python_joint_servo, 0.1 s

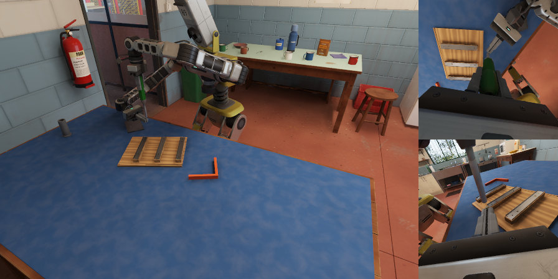R joints 30 45 -40 84 -48 77 -92, 409 -131 96, -16 97 -18, 99 17 0, 2. L joints 117 -11 -95 64 -62 93 18, 405 -120 295, 0 1 -100, -83 -56 -1, 28. Torso joints 359. Base. Camera 977 959 734, -59 -60 -55, -71 70 -1
right.servo_j([0.516, 0.791, -0.695, 1.470, -0.832, 1.346, -1.612])
right.gripper.move(0.002)
left.servo_j([2.036, -0.183, -1.661, 1.116, -1.084, 1.625, 0.312])
left.gripper.move(0.028)
torso.move(0.359)
base.move(0.000, 0.000, 0.000)

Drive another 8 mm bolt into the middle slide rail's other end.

right.gripper.move(0.000)
left.servo_j([2.034, -0.190, -1.662, 1.110, -1.088, 1.621, 0.313])
left.gripper.move(0.000)
